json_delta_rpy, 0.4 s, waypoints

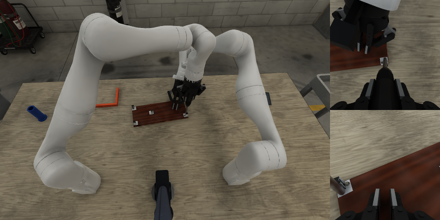R 443 -95 39, -74 27 -61, 34 94 0, 13. L 398 -150 176, 0 0 -100, 0 -100 0, 28. Camera -90 -4 813, 55 -3 -84, -5 -100 0

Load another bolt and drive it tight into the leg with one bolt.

{"right": {"position": {"x": -0.2, "y": -0.3, "z": -1.0}, "rotation": {"roll": 0.2, "pitch": -0.1, "yaw": -0.1}}, "left": {"position": {"x": -0.5, "y": 1.0, "z": -7.3}, "rotation": {"roll": -0.2, "pitch": -0.1, "yaw": 0.2}, "grip": 0.00}}
